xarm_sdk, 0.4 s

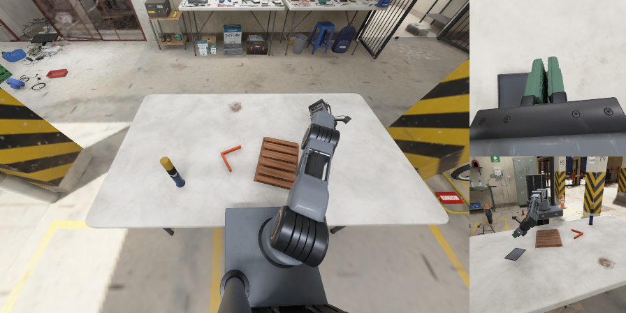R 551 -389 124, -45 -61 -65, -81 58 1, 6. Base. Camera 14 164 773, 55 -2 -84, -3 -100 0
arm.set_servo_cartesian([551.3, -389.3, 123.6, 179.5, -49.1, -125.4])
arm.set_gripper_position(53)
base.move(0.0, 0.0, 0.0)

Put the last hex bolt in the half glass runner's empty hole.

arm.set_servo_cartesian([549.1, -389.4, 125.4, 179.8, -49.0, -125.6])
arm.set_gripper_position(0)
base.move(-66.3, 0.0, 0.0)
